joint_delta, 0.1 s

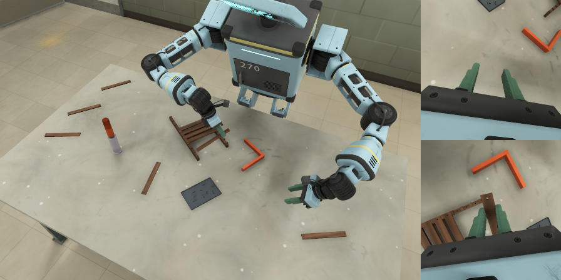R joints 91 39 -79 116 87 -71 116, 400 -58 126, -12 44 -89, 70 67 24, 20. L joints 99 53 -88 69 -53 69 -83, 572 304 118, 1 -66 -75, -100 -5 2, 46. Torso joints 428. Base. Camera 1219 277 1118, -58 -28 -76, -43 90 0

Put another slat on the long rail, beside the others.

R547468434516469394542480 L544478450447416527587500 T501
